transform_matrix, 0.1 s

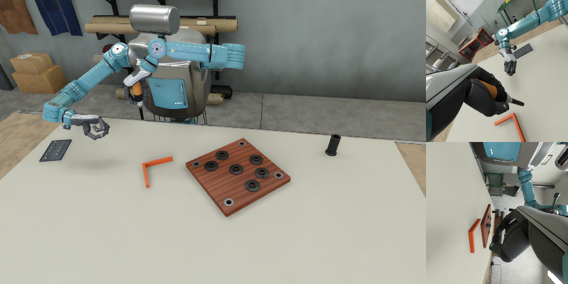R 589 -146 890, 46 65 -61, -67 70 24, 0, tips 18 40 106, 19 54 107, 7 44 64. L 508 7 1035, 0 -4 -100, -58 81 -3, 22, tips 16 -22 124, 25 -60 126, 6 -58 126. Base. Camera 1351 481 1550, -76 -16 -63, -18 98 -3
right matrix: -0.579 -0.673 0.461 0.589 -0.298 0.701 0.648 -0.146 -0.759 0.238 -0.606 0.890; gripper: 0.000; thumb: 0.018 0.040 0.106; index: 0.019 0.054 0.107; middle: 0.007 0.044 0.064
left matrix: -0.811 -0.585 -0.001 0.508 -0.584 0.811 -0.037 0.007 0.022 -0.030 -0.999 1.035; gripper: 0.022; thumb: 0.016 -0.022 0.124; index: 0.025 -0.060 0.126; middle: 0.006 -0.058 0.126
base: 0.000 0.000 0.000

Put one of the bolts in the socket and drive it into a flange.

right matrix: -0.398 -0.814 0.423 0.583 -0.334 0.558 0.760 -0.097 -0.855 0.161 -0.494 0.902; thumb: 0.018 0.043 0.104; index: 0.020 0.051 0.105
left matrix: -0.690 -0.723 -0.013 0.551 -0.721 0.689 -0.070 0.001 0.060 -0.039 -0.997 1.057; gripper: 0.007; thumb: 0.017 -0.034 0.122; index: 0.023 -0.053 0.124; middle: 0.006 -0.055 0.125
